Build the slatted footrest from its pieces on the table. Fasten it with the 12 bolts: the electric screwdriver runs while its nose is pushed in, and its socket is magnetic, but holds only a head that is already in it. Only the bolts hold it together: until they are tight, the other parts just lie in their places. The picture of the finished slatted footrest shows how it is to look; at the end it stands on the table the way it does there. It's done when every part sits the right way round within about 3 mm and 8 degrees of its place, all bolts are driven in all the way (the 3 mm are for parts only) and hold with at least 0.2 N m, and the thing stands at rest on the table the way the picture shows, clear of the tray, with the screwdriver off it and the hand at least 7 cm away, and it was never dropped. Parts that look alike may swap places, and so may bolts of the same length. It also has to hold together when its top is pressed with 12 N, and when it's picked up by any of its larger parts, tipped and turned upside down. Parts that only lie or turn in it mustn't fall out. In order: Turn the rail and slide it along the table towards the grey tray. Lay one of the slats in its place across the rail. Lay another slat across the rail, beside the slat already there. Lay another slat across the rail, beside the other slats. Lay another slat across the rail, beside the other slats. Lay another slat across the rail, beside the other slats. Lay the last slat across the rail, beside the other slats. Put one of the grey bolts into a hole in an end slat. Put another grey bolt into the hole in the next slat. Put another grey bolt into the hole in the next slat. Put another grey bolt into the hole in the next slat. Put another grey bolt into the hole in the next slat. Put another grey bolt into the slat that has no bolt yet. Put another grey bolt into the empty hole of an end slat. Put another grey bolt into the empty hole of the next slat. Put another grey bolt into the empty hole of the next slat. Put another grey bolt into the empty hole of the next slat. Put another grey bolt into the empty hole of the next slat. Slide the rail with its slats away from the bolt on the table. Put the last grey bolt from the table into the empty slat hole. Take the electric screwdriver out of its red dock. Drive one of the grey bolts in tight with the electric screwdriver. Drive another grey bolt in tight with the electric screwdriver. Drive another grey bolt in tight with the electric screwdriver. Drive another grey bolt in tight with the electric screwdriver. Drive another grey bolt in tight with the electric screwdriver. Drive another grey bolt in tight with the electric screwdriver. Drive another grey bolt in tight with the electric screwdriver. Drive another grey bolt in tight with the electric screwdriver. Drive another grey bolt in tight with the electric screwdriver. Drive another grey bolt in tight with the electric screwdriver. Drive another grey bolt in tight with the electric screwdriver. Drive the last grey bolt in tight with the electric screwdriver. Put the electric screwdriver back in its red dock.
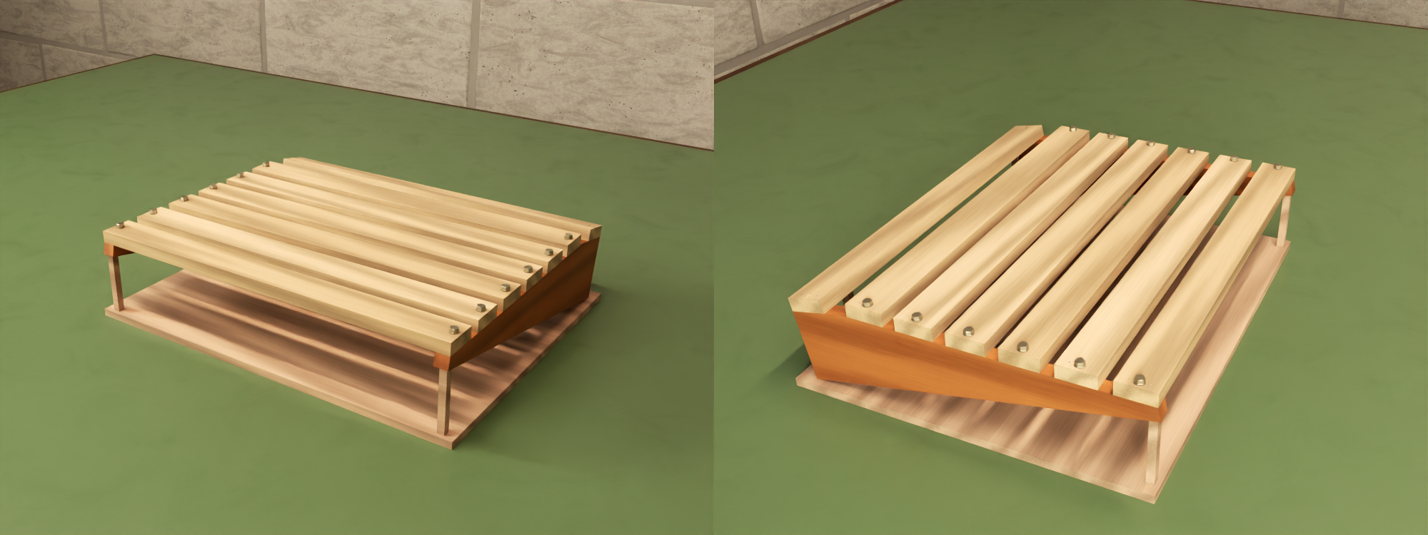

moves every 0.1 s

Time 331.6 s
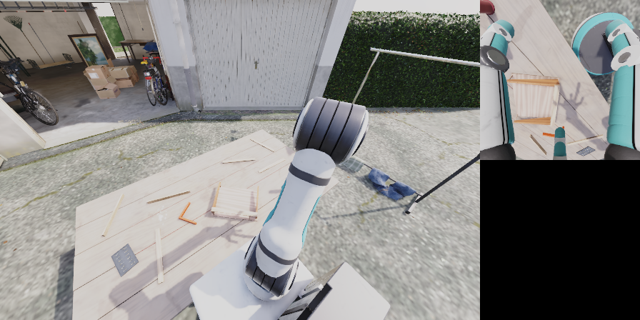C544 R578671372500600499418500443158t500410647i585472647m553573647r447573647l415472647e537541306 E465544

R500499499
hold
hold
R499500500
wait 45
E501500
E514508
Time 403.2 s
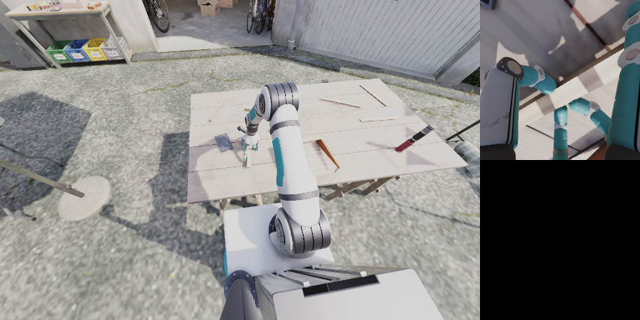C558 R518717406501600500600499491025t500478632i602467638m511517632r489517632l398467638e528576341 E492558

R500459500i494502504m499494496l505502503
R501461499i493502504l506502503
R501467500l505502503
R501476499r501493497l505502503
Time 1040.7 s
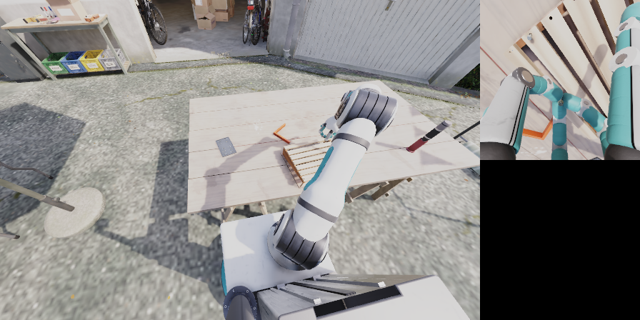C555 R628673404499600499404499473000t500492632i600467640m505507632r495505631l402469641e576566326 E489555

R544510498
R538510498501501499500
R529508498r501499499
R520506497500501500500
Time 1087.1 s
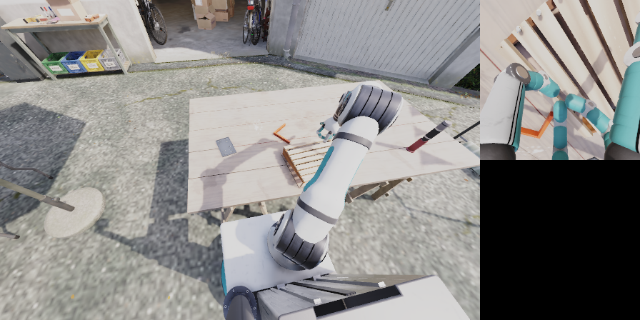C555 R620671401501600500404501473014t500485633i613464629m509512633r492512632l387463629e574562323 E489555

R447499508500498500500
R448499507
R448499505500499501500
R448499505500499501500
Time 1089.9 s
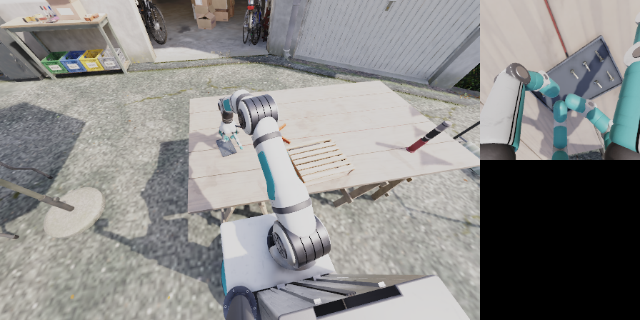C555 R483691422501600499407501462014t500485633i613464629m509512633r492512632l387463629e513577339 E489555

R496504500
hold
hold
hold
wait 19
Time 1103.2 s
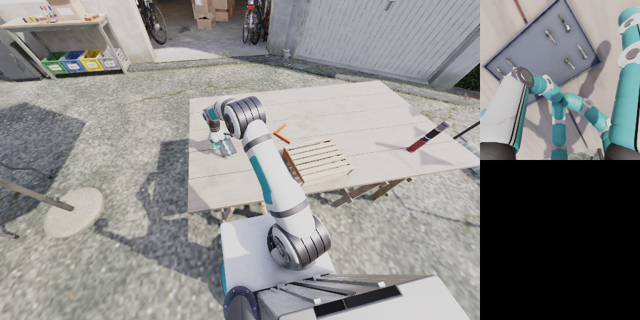C555 R469695411510599504408511462003t500491631i597468641m507508632r493507632l397467638e503575334 E489555

R508502502507500483500
R508503502507500482500
R507505501507500485500m497499499
R505507501505500490500
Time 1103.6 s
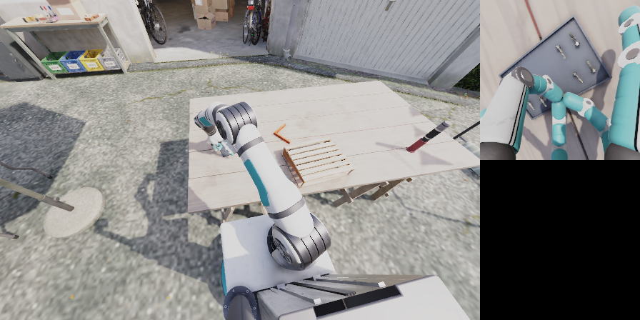C555 R473697412532594513413535464003t500492631i597468641m507508632r493507632l397467638e498579333 E489555

R503509500503500495500
R501509499501500498500
R500508498
R500506499
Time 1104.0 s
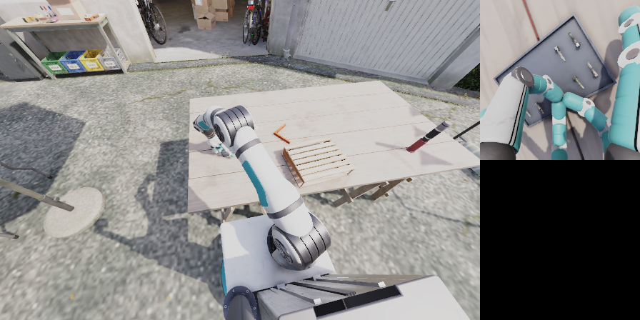C555 R473701412535593514414538465003t500492631i597468641m507508632r493507632l397467638e496583333 E489555

R501503499
R501501499
hold
hold
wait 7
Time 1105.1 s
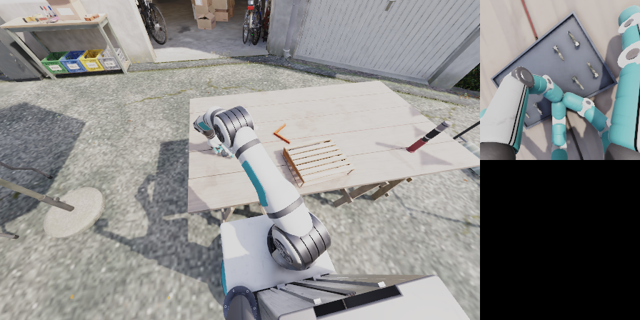C555 R472702412535593514414538465003t500492631i597468641m507508632r493507632l397467638e495583334 E489555

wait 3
Rr505500498
hold
hold
Rt500500501
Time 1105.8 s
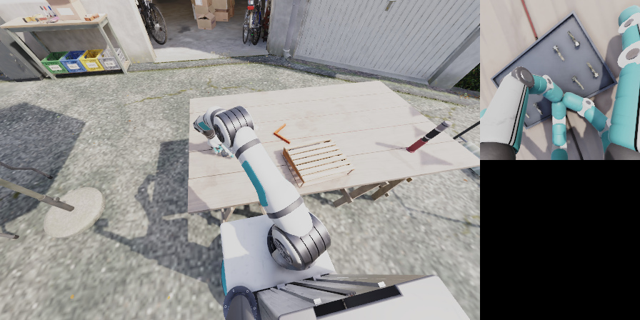C555 R472702412535593514414538465003t500492631i597468641m507508632r494507632l397467638e495583334 E489555

R501500499
R500502499
R500503499
R500503499t500500499r504500498
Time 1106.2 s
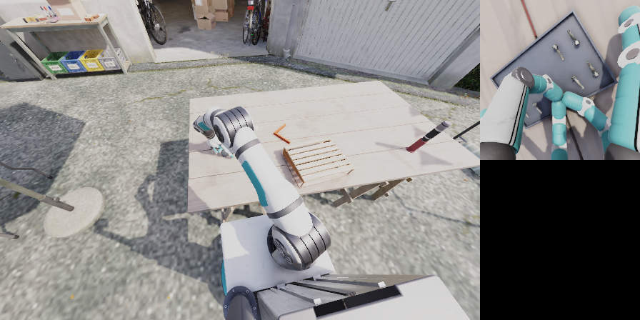C555 R472702413535593514414537465003t500491632i597468641m508507632r494506632l397467638e495584334 E489555

R499503499m496501500
R498503498t500501499
R497501497501500498500
R497499497502500497500m496503500
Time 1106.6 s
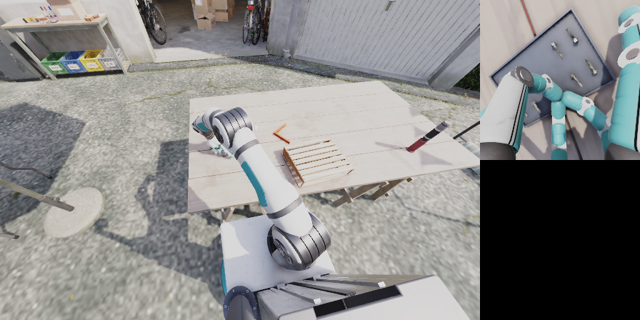C555 R471702412536592514415539465002t500490631i597468641m507506632r494505632l397467638e494584334 E489555

R497497498502500496500
R496495498502500496500
R495495498502500496500
R494496498502500497500
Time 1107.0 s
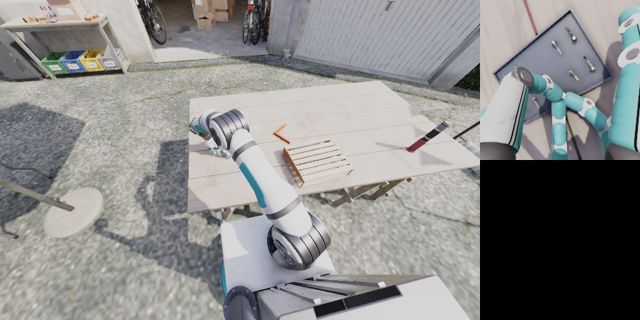C555 R470701412541590516417545466003t500491631i597468641m507510634r495505631l397467638e492585333 E489555

R496498498501500500500m496498498
R499501499499500503500t500501500m498496497r501500500
R501502499496500508500
R501498499500500500500
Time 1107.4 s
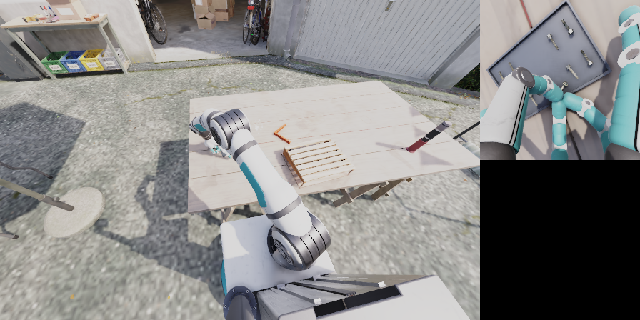C555 R469702411537592514415539465001t500492631i597468641m506508633r495505631l397467638e493585333 E489555

Rr501500500
hold
hold
hold
hold
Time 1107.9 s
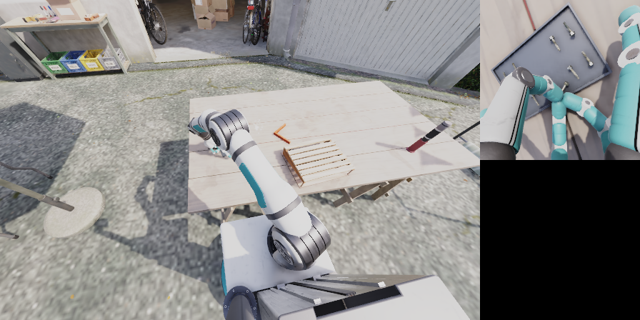C555 R469701411540590516417543466001t500492631i597468641m506508632r495505631l397467638e492585332 E489555

R501500499500500501500
R501502499498500507500
R501503499495500514500
R501502499493500516500
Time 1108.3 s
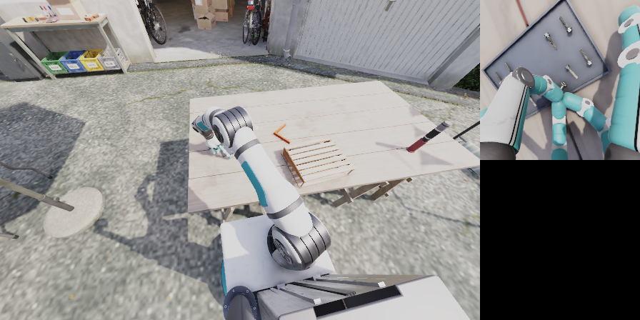C555 R469702411528595512412531464001t500492631i597468641m506507632r495505631l397467638e495583333 E489555

R500502499494500514500
R500502499495500511500
R500501499496500508500
R501498500498500505500
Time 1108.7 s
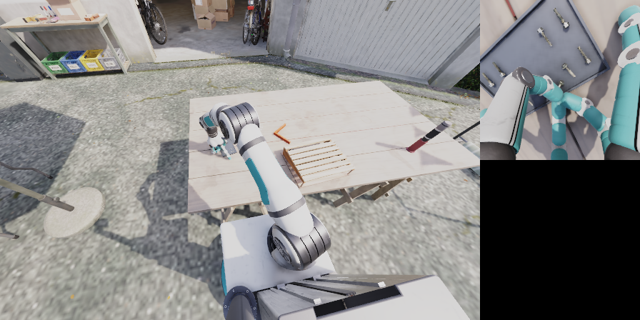C555 R468703411514599505408515463000t500492631i597468641m506506631r495505631l397467638e499581335 E489555

R502495500
R502490500
R502486500500500501500m498499499
R502482499497500507500
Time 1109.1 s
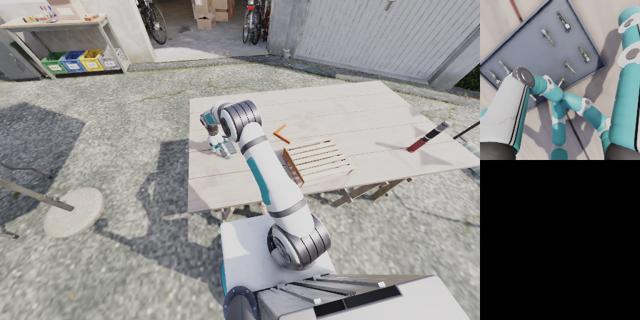C555 R468699411512599505408513463001t500492631i597468641m506507632r494505631l397467638e501579334 E489555

R503481499495500512500
R503487500496500510500
R501494500
hold
